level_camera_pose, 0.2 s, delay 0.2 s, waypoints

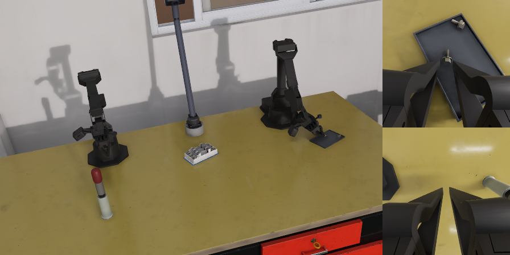R -453 906 1457, 0 100 0, 27 0 -96, 9. L 538 1076 1738, 62 78 3, 6 -1 -100, 19. Camera 1095, -5 49 87, 99 10 0
R387727614500600500527500404009 L634769684562578503506499400019

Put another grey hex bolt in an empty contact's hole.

R387727614501600500527500404009 L635770684562578502505499400019
